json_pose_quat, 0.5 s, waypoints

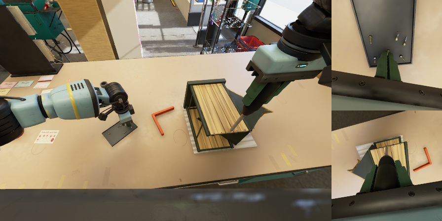R 389 -220 343, 2 0 -100, -12 99 -1, 36. L 526 189 15, 0 0 -100, 90 43 0, 2. Base. Head 0 52. Camera 178 0 569, 62 0 -79, 0 -100 0
{"right": {"position": [0.389, -0.220, 0.343], "rotation": [0.008, -0.059, 0.998, -0.003], "gripper": 0.036}, "left": {"position": [0.526, 0.189, 0.015], "rotation": [0.003, -0.533, -0.846, -0.001], "gripper": 0.002}, "base": [0.000, 0.000, 0.000], "head": [-0.001, 0.908]}

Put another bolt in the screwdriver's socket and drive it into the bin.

{"right": {"position": [0.391, -0.220, 0.341], "rotation": [0.007, -0.059, 0.998, 0.002], "gripper": 0.026}, "left": {"rotation": [0.002, -0.533, -0.846, -0.001], "gripper": 0.000}}
